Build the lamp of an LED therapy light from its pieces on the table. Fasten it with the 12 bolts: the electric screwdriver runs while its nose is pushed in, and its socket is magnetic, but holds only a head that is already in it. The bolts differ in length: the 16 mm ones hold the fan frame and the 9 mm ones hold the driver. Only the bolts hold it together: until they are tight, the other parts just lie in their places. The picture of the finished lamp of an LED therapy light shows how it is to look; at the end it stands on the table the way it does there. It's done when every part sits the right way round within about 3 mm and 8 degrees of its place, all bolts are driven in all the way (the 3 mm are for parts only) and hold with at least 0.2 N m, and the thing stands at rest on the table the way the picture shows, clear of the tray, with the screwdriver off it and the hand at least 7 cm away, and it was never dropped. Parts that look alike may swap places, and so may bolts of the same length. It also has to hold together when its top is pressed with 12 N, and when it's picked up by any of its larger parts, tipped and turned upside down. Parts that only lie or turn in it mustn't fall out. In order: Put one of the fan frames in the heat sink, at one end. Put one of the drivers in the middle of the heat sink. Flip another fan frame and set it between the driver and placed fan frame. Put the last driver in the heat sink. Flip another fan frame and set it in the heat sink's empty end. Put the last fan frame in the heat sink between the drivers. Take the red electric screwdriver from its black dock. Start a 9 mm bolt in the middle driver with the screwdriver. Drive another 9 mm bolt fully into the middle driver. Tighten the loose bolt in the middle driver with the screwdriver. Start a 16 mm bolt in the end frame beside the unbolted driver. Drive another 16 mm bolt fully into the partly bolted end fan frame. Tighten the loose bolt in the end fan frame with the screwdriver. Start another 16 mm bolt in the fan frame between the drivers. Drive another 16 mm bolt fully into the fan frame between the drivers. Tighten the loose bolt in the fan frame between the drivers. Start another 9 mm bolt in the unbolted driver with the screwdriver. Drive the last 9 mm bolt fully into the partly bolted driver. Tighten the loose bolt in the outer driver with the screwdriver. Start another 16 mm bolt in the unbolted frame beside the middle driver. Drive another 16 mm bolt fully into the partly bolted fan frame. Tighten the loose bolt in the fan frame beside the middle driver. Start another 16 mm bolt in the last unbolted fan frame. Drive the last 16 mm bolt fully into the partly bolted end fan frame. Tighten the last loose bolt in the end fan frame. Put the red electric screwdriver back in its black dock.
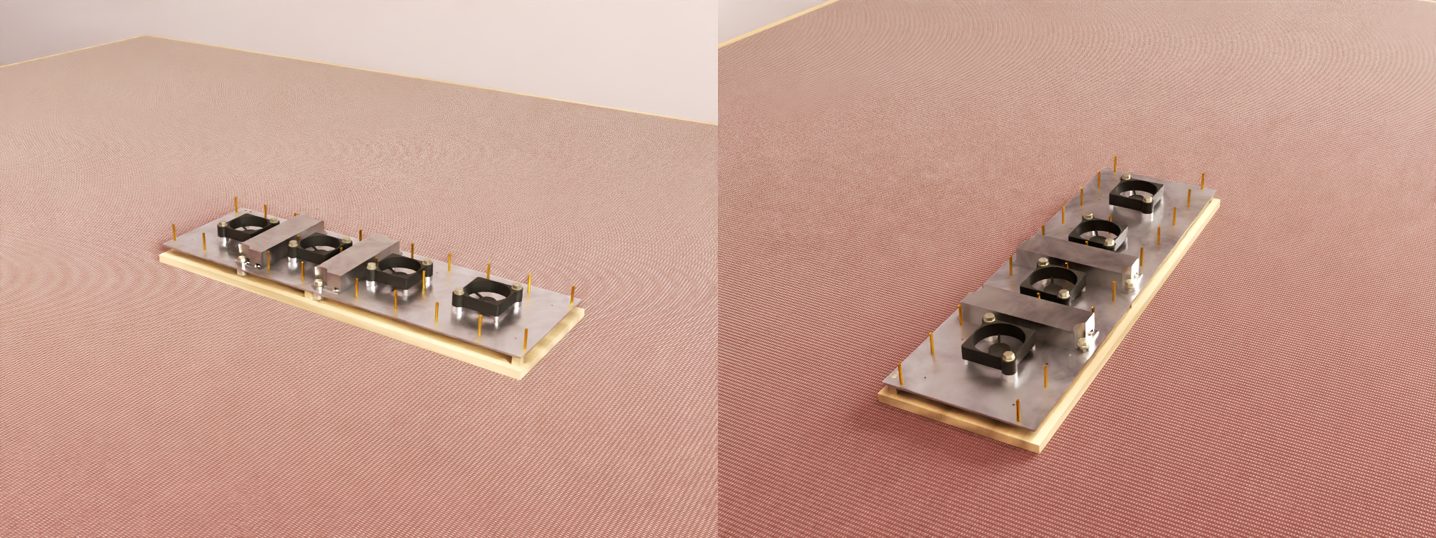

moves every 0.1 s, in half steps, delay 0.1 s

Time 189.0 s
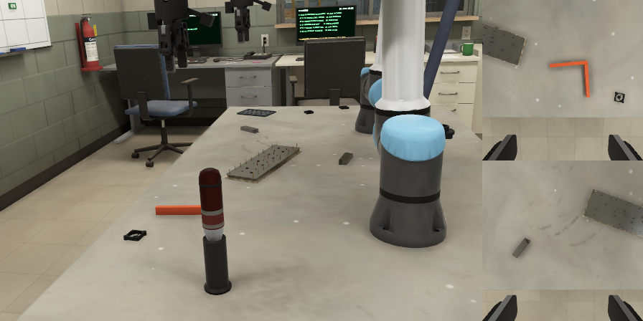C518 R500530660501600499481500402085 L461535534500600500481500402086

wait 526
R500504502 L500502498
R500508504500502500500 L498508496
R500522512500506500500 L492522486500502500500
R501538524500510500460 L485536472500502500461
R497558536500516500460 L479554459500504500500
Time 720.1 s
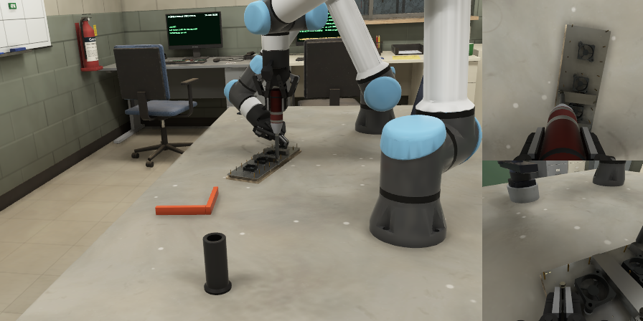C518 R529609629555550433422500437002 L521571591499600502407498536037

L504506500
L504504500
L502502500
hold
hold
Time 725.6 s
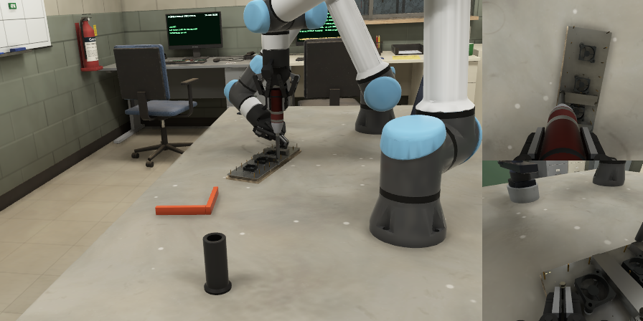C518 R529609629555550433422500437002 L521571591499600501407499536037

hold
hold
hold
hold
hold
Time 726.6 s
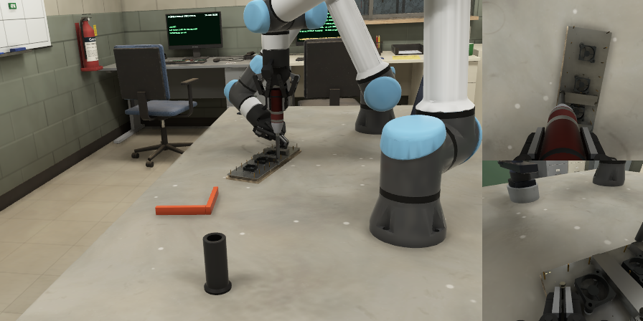C518 R529609629555550433422500437002 L521571591499600501407499536037

hold
hold
L500506500
L500510500
L500514502
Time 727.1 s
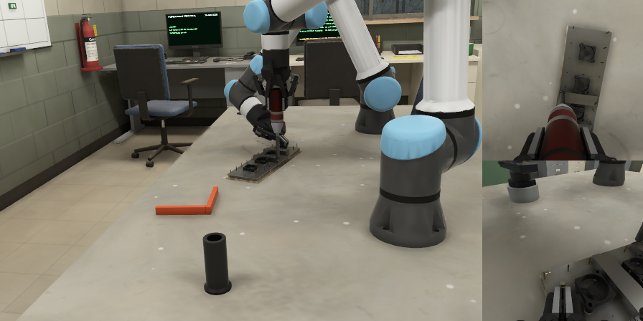C518 R529609629555550433422500437002 L521571591499600501407499536037

L500514502
L502518498
L504526496
L504530498
L504532496
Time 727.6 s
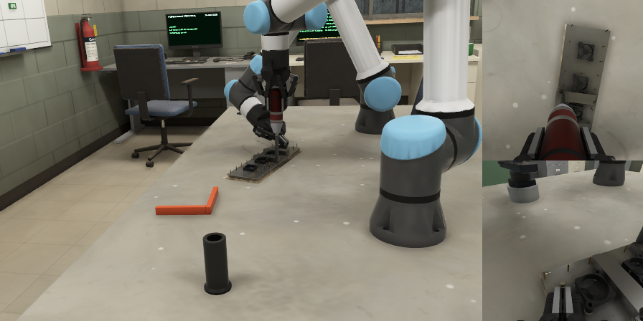C518 R529609629555550433422500437002 L521571591499600502407498536037

L502534496
L502536496
L504536496
L502534496
L506532496
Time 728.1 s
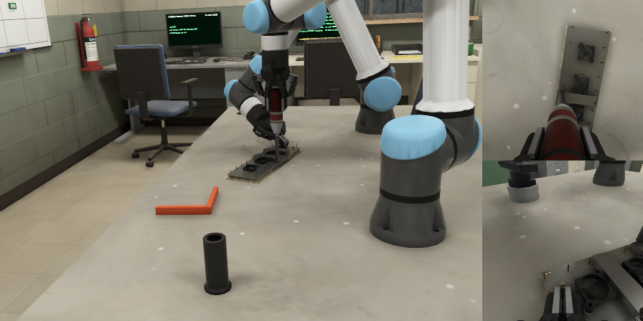C518 R529609629555550433422500437002 L520571591499600501407498536037

hold
hold
L504532496
L504534498
hold
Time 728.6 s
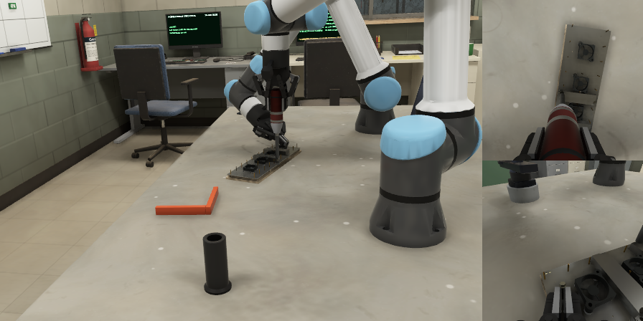C518 R529609629555550433422500437002 L521571591499600502407498536037

L502532496
hold
hold
L506532496
hold
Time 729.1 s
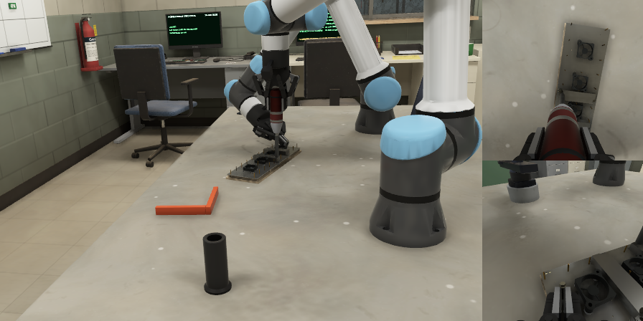C518 R529609629555550433422500437002 L521571591499600502407499536037

hold
hold
hold
hold
hold
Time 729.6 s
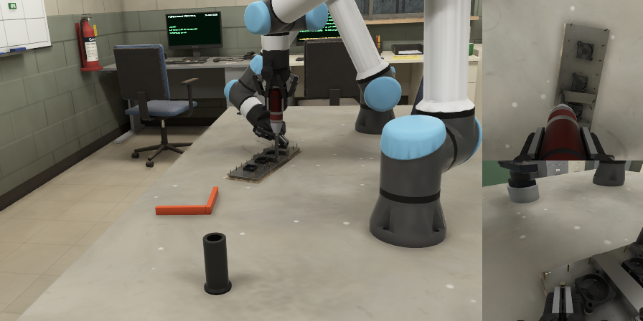C518 R529609629555550433422500437002 L521571591499600503407498536037

hold
hold
L504530494
hold
hold
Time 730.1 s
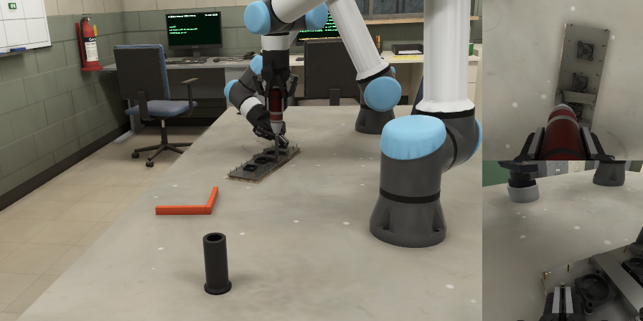C518 R529609629555550433422500437002 L521571591499600502407498536037

hold
hold
hold
hold
hold
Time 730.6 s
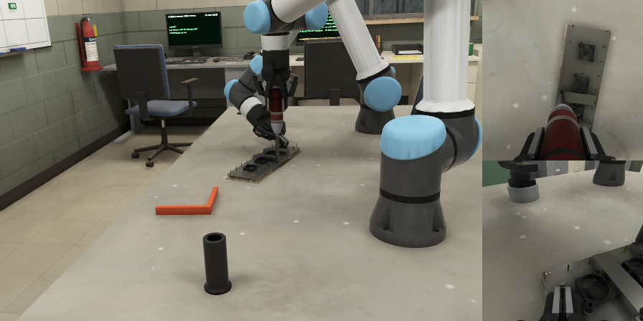C518 R529609629555550433422500437002 L521571591499600501407498536037

hold
hold
L506528496
L504524498
L502518496
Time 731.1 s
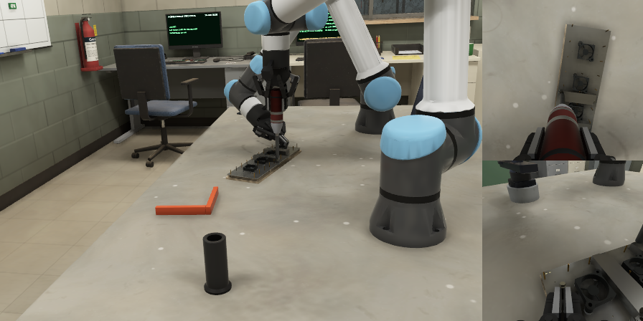C518 R529609629555550433422500437002 L521571591499600502407498536037

L502514496
L502508496
L500506498
L500504500
L502502500
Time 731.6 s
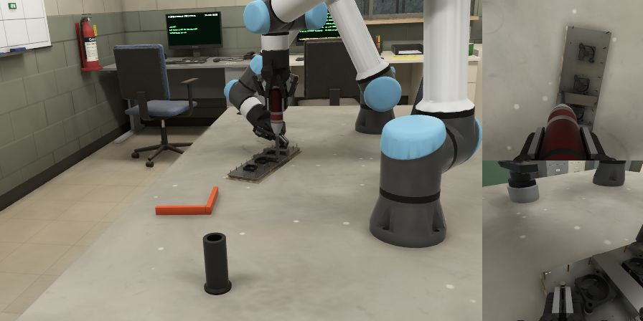C518 R529609629555550433422500437002 L521571591499600501407499536037

L502504502
L500500502
hold
hold
hold
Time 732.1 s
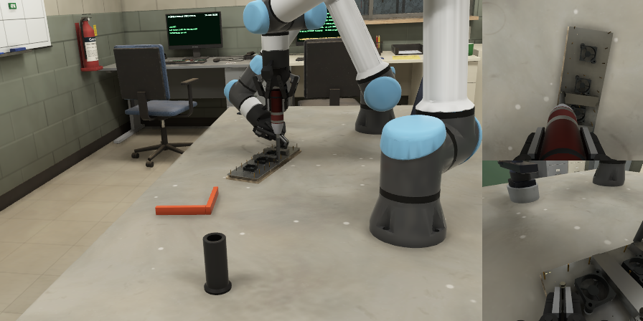C518 R529609629555550433422500437002 L521571591500600500407500536037

hold
hold
hold
hold
hold
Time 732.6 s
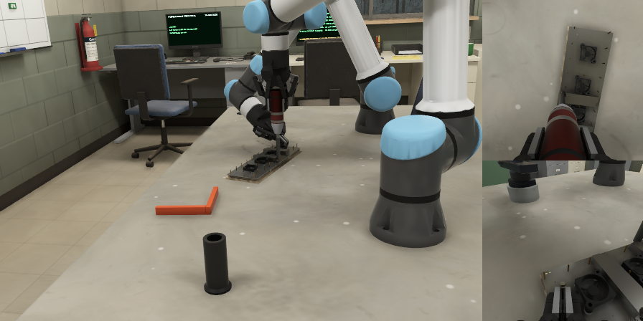C518 R529609629555550433422500437002 L521571591500600500407500536037

hold
hold
hold
hold
hold
